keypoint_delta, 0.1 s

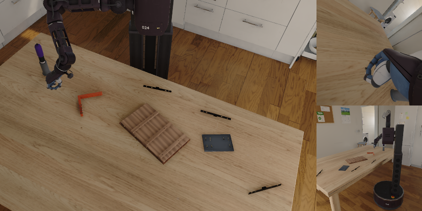R -478 1136 980, 0 100 0, -93 0 -37, 0, tips 15 34 90, 16 45 91, 6 38 53, -8 36 47, -18 35 43. Base. Camera 1208, 4 79 62, 100 -6 0

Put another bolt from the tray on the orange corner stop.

R501500500499500499499500499t501503498i501495497m500500501r500500500l500500501 B493475500
